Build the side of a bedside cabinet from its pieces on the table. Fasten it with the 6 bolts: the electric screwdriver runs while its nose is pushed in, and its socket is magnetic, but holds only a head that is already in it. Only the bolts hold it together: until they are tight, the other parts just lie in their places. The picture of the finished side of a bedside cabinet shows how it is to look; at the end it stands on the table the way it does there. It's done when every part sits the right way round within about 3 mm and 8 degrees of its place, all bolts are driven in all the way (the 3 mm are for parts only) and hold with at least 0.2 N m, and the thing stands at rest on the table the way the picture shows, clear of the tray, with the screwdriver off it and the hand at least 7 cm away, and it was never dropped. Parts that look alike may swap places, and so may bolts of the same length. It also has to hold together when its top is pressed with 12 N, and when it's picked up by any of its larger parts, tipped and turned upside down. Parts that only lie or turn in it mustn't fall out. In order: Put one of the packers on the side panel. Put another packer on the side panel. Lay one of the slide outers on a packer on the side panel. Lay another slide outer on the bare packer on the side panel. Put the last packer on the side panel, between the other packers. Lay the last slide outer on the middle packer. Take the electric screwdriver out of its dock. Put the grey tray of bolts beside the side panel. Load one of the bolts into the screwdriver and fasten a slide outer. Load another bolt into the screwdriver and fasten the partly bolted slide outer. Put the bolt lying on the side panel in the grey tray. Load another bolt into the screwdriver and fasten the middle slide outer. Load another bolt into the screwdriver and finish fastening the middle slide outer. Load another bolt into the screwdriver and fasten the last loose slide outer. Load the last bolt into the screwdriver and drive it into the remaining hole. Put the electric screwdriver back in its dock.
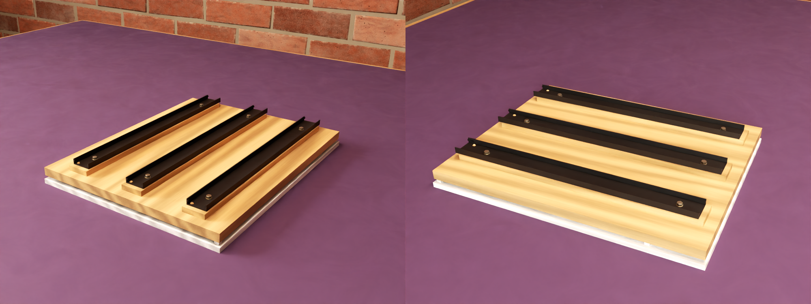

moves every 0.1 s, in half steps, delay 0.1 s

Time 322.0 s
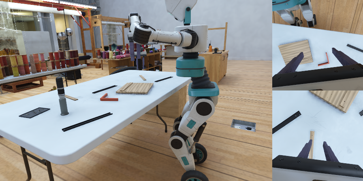C515 R510568728500600494400499491049e584496719 L499527568501600500470500404128e509489499

R524508568507492497500
R517518550505494499500
R511526532
R504524516503500499500
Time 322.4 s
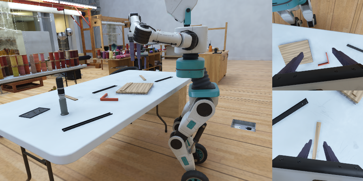C515 R514571742501600498401501485050e585496720 L499527568501600500470500404128e510489499

R501520505
R500514500
hold
hold
